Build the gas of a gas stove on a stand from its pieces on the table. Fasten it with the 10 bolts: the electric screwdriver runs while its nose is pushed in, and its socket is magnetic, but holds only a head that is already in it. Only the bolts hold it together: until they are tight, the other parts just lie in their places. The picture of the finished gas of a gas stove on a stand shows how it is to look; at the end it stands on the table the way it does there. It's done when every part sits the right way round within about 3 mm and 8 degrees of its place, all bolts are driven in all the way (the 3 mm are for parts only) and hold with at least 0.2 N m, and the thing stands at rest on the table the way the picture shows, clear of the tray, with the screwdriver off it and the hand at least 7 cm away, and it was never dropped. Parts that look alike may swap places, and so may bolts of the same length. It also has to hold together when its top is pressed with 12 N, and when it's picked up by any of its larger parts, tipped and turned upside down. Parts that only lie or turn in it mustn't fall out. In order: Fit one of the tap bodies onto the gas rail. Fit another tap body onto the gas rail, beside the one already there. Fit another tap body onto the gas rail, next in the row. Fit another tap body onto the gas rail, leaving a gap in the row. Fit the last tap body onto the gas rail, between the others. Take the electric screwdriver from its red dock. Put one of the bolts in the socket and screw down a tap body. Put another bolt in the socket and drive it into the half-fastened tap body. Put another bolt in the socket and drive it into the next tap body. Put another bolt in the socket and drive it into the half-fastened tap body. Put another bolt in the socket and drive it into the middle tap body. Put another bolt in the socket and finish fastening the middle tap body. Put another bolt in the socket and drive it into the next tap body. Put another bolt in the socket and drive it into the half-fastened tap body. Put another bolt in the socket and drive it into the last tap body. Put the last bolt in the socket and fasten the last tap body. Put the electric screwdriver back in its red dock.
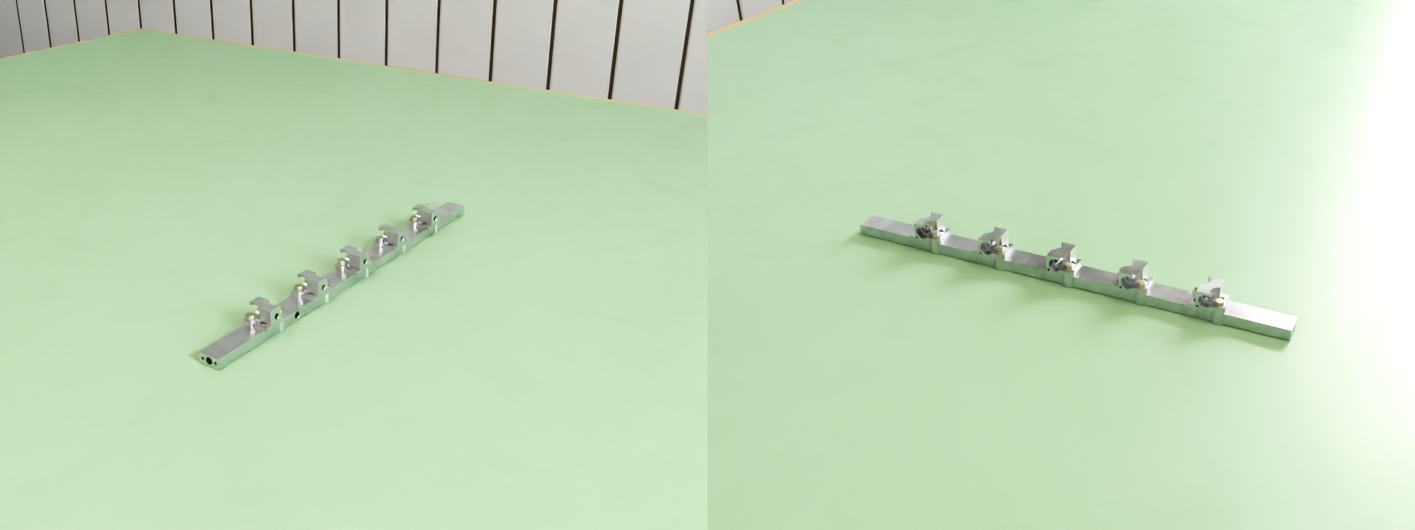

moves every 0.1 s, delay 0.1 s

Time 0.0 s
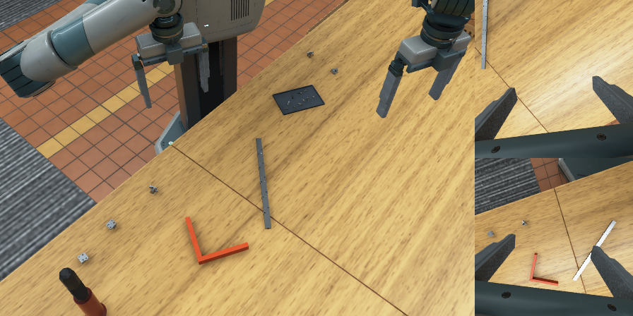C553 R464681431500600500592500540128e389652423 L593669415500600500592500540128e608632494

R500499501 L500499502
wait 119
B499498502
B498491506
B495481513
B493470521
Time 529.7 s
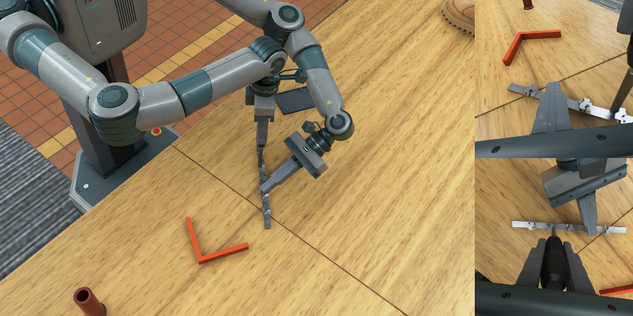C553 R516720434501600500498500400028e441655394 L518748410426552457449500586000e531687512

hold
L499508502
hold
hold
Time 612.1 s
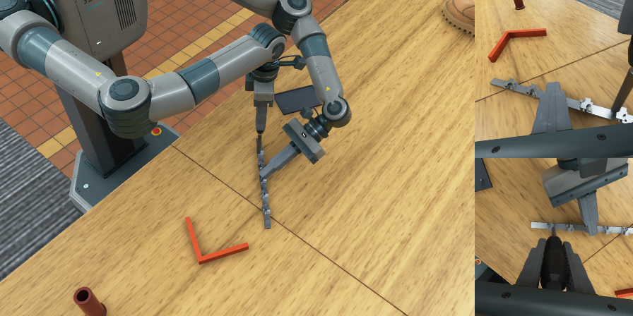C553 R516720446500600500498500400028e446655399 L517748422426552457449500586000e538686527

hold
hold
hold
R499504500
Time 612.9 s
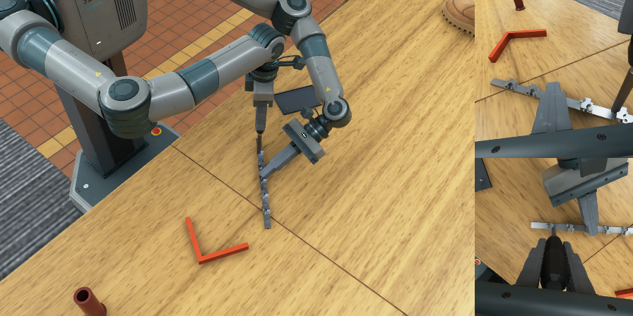C553 R515720446500600500498500400028e445656399 L517748422426551456449500586000e538687526

R499503500
hold
hold
hold
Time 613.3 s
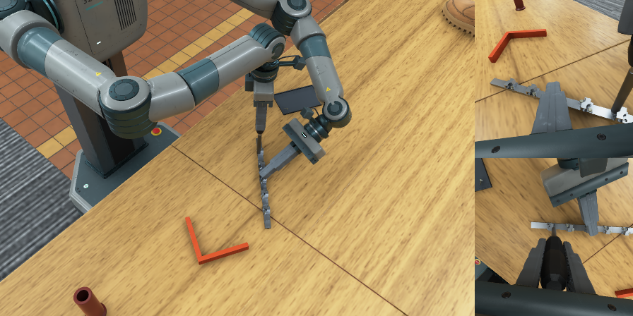C553 R516720446500600500498500400028e446656399 L517748422426551456449500586000e538687526

hold
hold
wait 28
R499501501
R498499501
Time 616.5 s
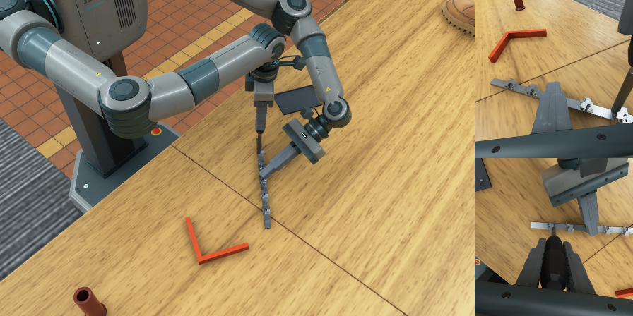C553 R516720446500600500498500400028e446656399 L517748422426551456449500586000e538687526

R498497500
R498496500
R498495499
R498493499
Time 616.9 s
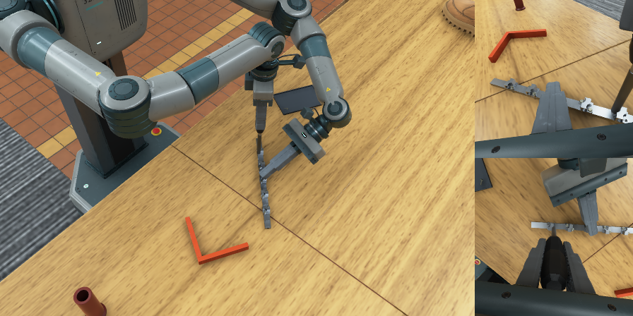C553 R515720446500600500498500400028e445655398 L517748422426551457449500586000e538687526

R498491499
R498488499
R499485500 L498504502
R500482500 L499500502
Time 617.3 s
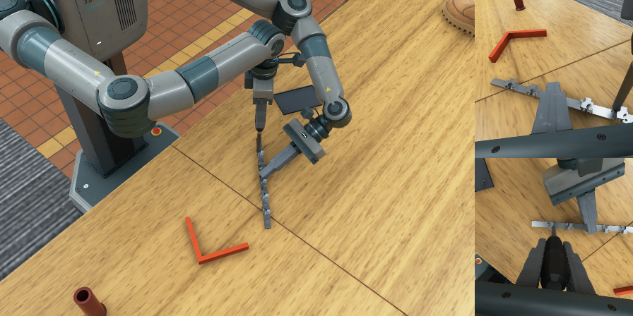C553 R515717446500600500498500400028e445654398 L518748422426551456449500586000e538687527

R501474502 L499493502
R501465504 L500485503502500499500
R503456508 L504478509503499499500
R504450511 L509476517505497499500
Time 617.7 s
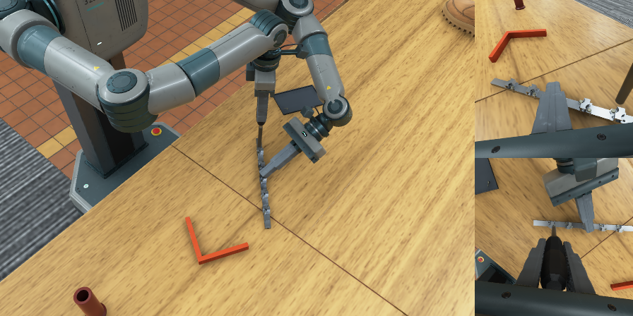C553 R516710447500600501498501400028e446650399 L518746422426552457449499586000e539686528

R505452513 L517481530508494499500e513477525
R506457514 L525488542511492500514
R505467512 L531494552514490500507
R504476509 L535498559516489500500
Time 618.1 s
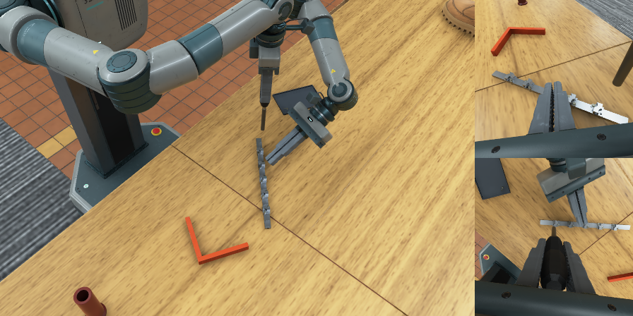C553 R518696450500600500498500400028e448642403 L523740431429556457444492582012e542679535

L537500561518487500500
R500492502 L539500561519486500504e509477542
L540501563520485500500
L542501564520483499500
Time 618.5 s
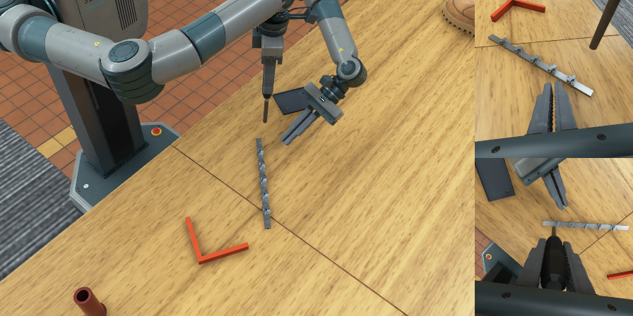C553 R519692452500600500498500400028e449638406 L535741449435564459433478571006e546672550

L542502566521481499500
L541502566522479499503e501476541
L538503565523477499500
L536502562524475499500
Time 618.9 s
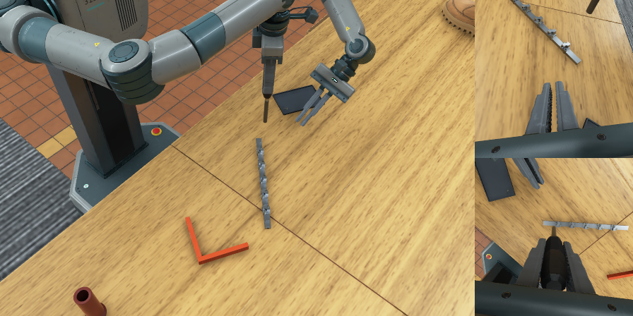C553 R519692452500600500498500400028e449639406 L548742469443573461421465550008e547665565

L532503560525472498500
L529502559525469497503
L524502555525466496500e494472534
L518501550524464496500
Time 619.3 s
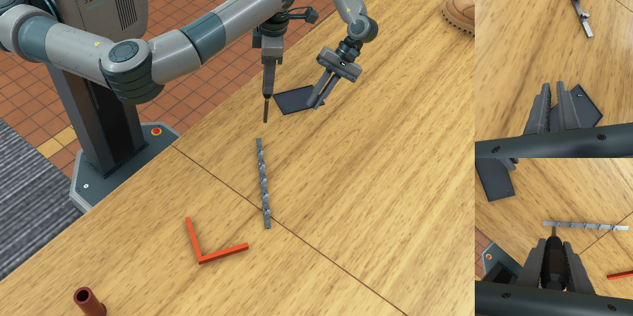C553 R519692452500600500498500400028e449638406 L558743488456583466410458514011e546657577

L511500541523463496500e493479528
L504500532522462495500
L495500521520461494500e494490519
L487500512518460493500
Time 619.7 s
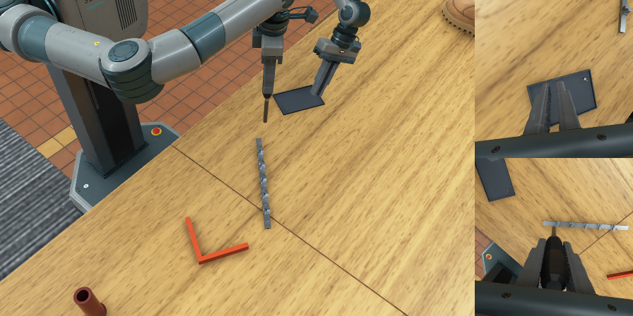C553 R519692452500600500498500400028e449638406 L562743501471592473412463469011e544649588

L479500502516459492500
L472499494514458492500
L465499486512459492500
L461500480510461492500e506490470
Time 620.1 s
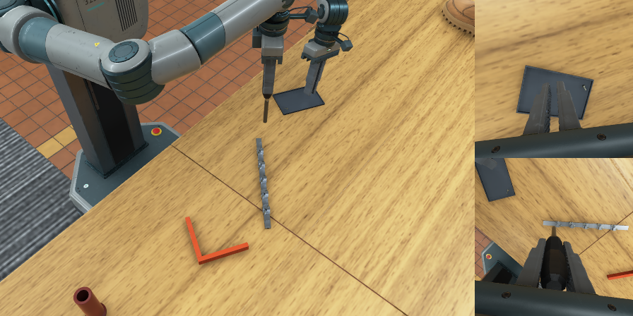C553 R519692452500600500498500400028e449639406 L556744501489597480432478430011e542644590

L461505478508466492500e508503467
L464510479506472493500e509514467
L473514483504480495500
L483516489502487497500
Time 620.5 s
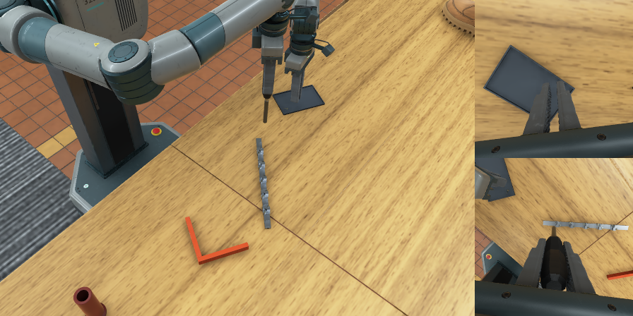C553 R519692452500600500498500400028e449639406 L545745495502599488459490410011e544642582

L491515494
L495512497
L497507498
hold
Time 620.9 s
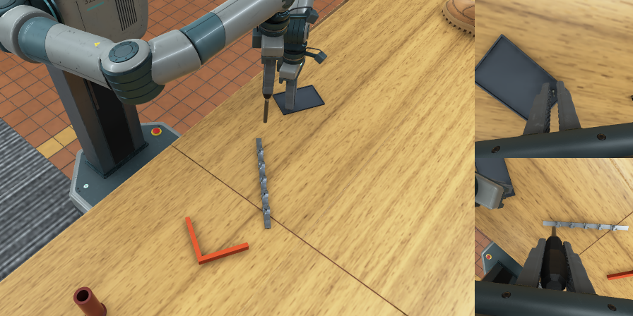C553 R519692452500600500498500400028e449639406 L542750493505599489466491406011e546646577

hold
L499500500
hold
hold
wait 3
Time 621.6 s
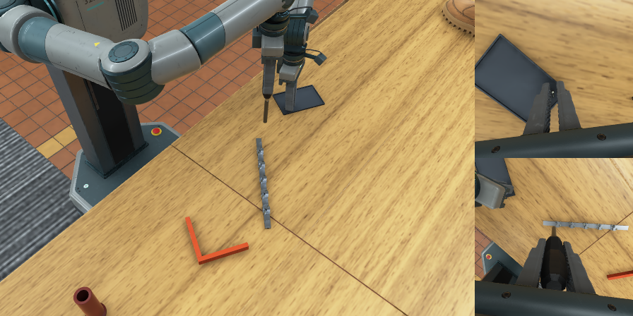C553 R519692452500600500498500400028e449639406 L542751493505599489466491406011e546647576

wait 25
L498500501
L499502501
L499505502500499500500
L499507502
L499507502
L499506501
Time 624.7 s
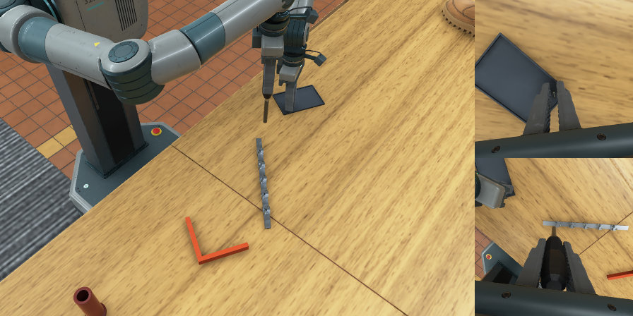C553 R519692452500600500498500400028e449639406 L542752493505599489467491406011e546647576

hold
hold
L499500500500500499496
hold
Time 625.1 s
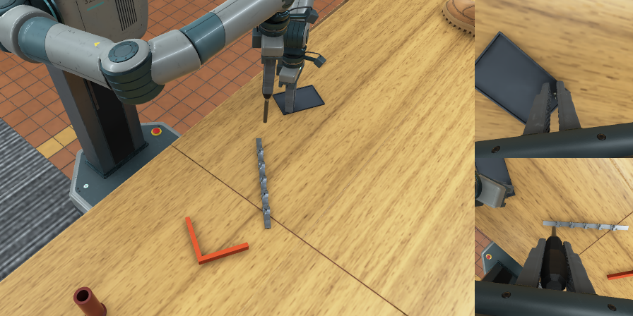C553 R519692452500600500498500400028e449639406 L542754493505599489467491406011e546648576

hold
hold
L500499501
L502498502
L505497502
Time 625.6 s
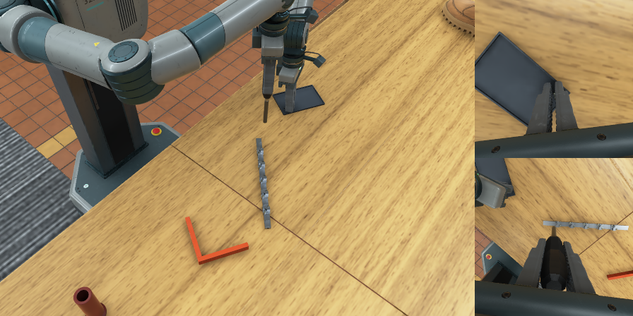C553 R519692452500600500498500400028e449639406 L542754493505599489467491406006e546648576

L508497503
L510498504
L511499504
L509500503
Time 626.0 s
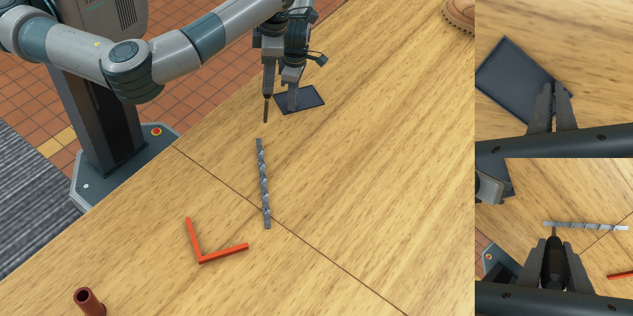C553 R519692452500600500498500400028e449639406 L544753494505599489467491406006e546648577

L506500502
L503500501500500500504
hold
hold
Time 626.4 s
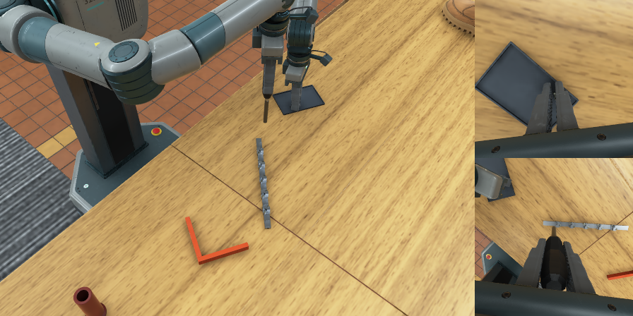C553 R519692452500600500498500400028e449639406 L547754495505599489467491406011e546649578

L499497500
L499495500
L497492501501499500500
L493489503503499501503
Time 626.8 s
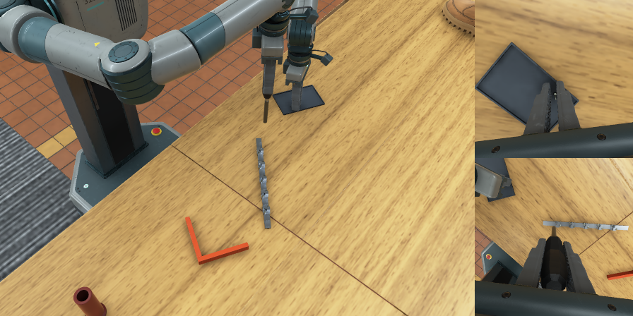C553 R519692452500600500498500400028e449639406 L547753495505599489467491406010e545649579

L487490505506500502500
L481493507508500504496
L479495507508500504500
L481497506508500504500
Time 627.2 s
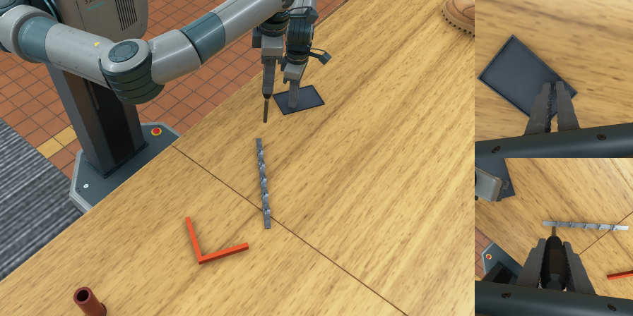C553 R519692452500600500498500400028e449639406 L544751496503600495468496405009e546647577

L486497504
hold
hold
hold
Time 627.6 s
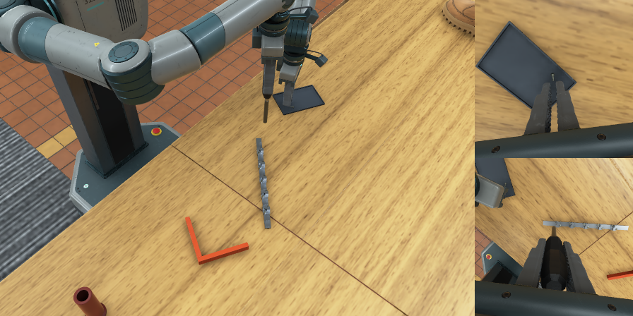C553 R519692452500600500498500400028e449639406 L540751498500600500468500405009e546646574

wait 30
L500500500
L502502499500501500500
L503506498500502500500e501501493
L503509497500503500500
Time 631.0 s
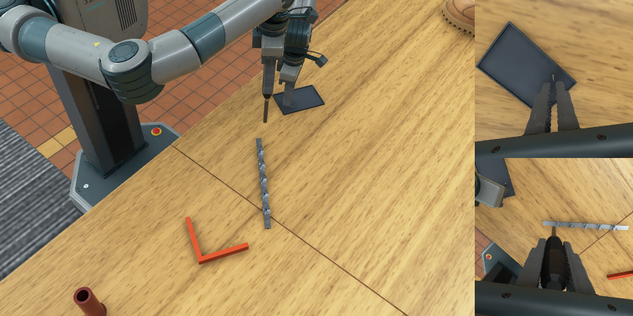C553 R519692452500600500498500400028e449639406 L540751498500600500467500405009e546646574

L502510498
L501509499
L500506500
hold
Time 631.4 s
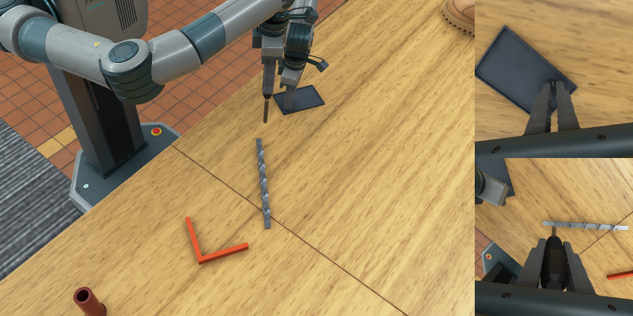C553 R519692452500600500498500400028e449639406 L541754497499600500465500406009e546647572

L499501500
L499501500500500500491
hold
hold
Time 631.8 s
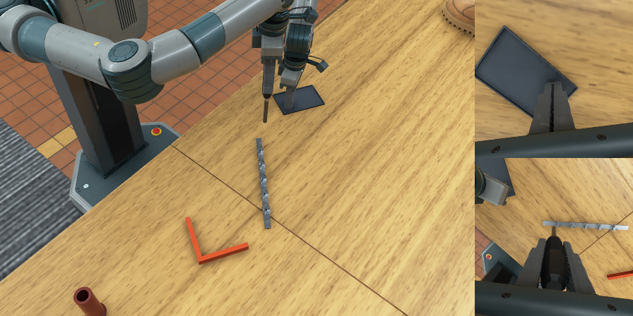C553 R519692452500600500498500400028e449639406 L541755497500600500465500406002e546647572

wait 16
L499498500
R499498500 L499494500
R500497500 L498487500
L497479499499501500500
L496474496497505501500
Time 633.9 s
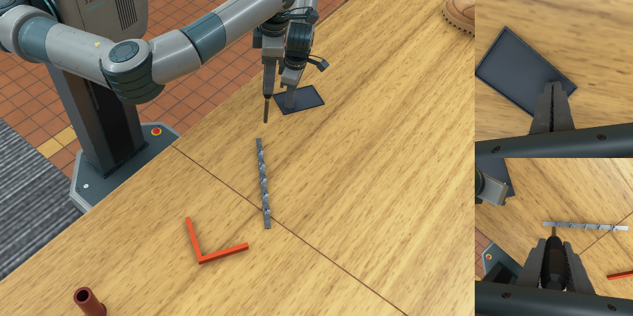C553 R519692452500600500498500400028e449639406 L541753497499600500465500406002e546647572

L494474492494509503500
L492478487489515506500
L490483483484521508500
L489488478480526509500
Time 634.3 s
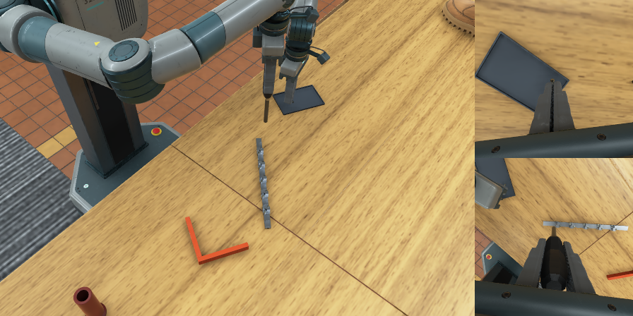C553 R519692452500600500498500400028e449638406 L540746494496600494456492411002e546645576

L488492476477529509500
L487493474474530508500e497521523
R498498500 L486493474472530506500
L487492473470530504500
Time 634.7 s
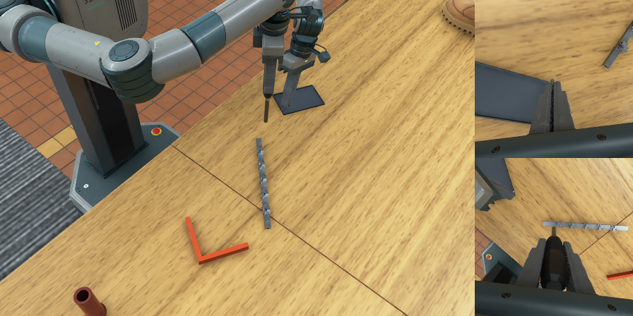C553 R519692452500600500498500400028e449638406 L537743487482595474434469432002e545650584

L487491474469529502500
L487490474468528501500
L487489475467527500500
L487489474466525498500
